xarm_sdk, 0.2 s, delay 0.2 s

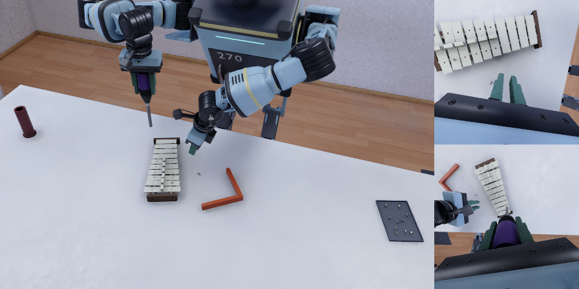R 498 -192 291, 1 0 -100, 26 -97 0, 38. L 481 -52 80, -8 -31 -95, -100 8 6, 14. Base. Camera 1372 341 965, -70 -25 -67, -33 94 0
right.set_servo_cartesian([497.9, -191.9, 290.7, 179.8, -0.2, 15.2])
right.set_gripper_position(291)
left.set_servo_cartesian([481.0, -51.5, 80.4, 176.7, -18.5, -93.6])
left.set_gripper_position(108)
base.move(0.0, 0.0, 0.0)

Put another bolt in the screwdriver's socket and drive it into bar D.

right.set_servo_cartesian([495.5, -193.9, 293.7, 179.8, -0.2, 15.2])
right.set_gripper_position(11)
left.set_servo_cartesian([507.3, -10.7, 82.1, 180.0, -0.8, -89.5])
